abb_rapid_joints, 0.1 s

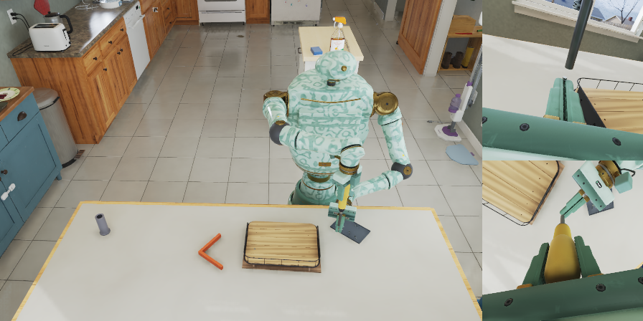R joints 105 1 -86 62 136 -120 58, 539 20 312, 0 0 -100, -71 70 0, 34. L joints 35 23 -75 98 -40 -64 -68, 529 23 115, 96 -26 -5, -26 -97 0, 2. Torso joints 320. Base. Camera 1642 -248 1305, -79 -8 -60, -7 100 -4
T_ROB_R: MoveAbsJ [105.1,1.1,-85.8,62.3,135.6,-120.0,57.6], vmax, fine, tool0;
T_ROB_R: g_MoveTo 34.0;
T_ROB_L: MoveAbsJ [35.4,23.0,-74.5,97.9,-40.4,-63.7,-67.9], vmax, fine, tool0;
T_ROB_L: g_MoveTo 1.9;
Set_torso [319.6];
Set_base [0.0,0.0,0.0];

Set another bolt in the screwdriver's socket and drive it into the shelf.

T_ROB_R: MoveAbsJ [104.6,1.3,-85.9,62.9,134.8,-119.4,57.6], vmax, fine, tool0;
T_ROB_R: g_MoveTo 0.3;
T_ROB_L: g_MoveTo 2.9;
Set_base [0.0,0.1,0.0];
